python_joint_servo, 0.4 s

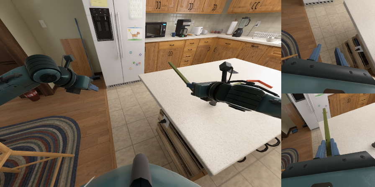R joints 75 77 -75 137 30 -55 -112, 496 -247 271, 90 15 -40, 17 -99 0, 17. L joints 70 64 -55 125 63 -81 -134, 492 247 253, 63 -10 -77, -16 -99 0, 45. Torso joints 345. Base. Head 0 39. Camera 115 0 524, 78 0 -63, 0 -100 0
right.servo_j([1.303, 1.339, -1.305, 2.383, 0.518, -0.963, -1.955])
right.gripper.move(0.017)
left.servo_j([1.215, 1.122, -0.967, 2.181, 1.093, -1.407, -2.332])
left.gripper.move(0.045)
torso.move(0.345)
base.move(0.000, 0.000, 0.000)
head.move(0.001, 0.679)

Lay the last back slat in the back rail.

right.servo_j([1.302, 1.337, -1.305, 2.382, 0.514, -0.962, -1.953])
right.gripper.move(0.009)
left.servo_j([1.215, 1.121, -0.968, 2.178, 1.093, -1.407, -2.334])
base.move(-0.099, -0.041, 0.028)
head.move(-0.001, 0.679)
